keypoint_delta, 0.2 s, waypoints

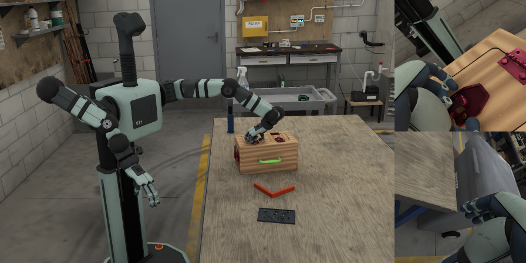R -201 650 1159, 0 100 0, 76 0 -65, 81, tips 13 -10 103, 18 89 104, 3 89 105, -11 90 102. L 248 741 1838, -1 94 33, 100 0 6, 28, tips 13 -11 90, 13 -67 91, 5 -37 58, -9 -34 52. Base. Camera 892, -2 34 94, 100 5 0

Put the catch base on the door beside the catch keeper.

R500500500500500500500500500t500500500 L501501500503500501494500500t498504500i499500500m500500500r500500500
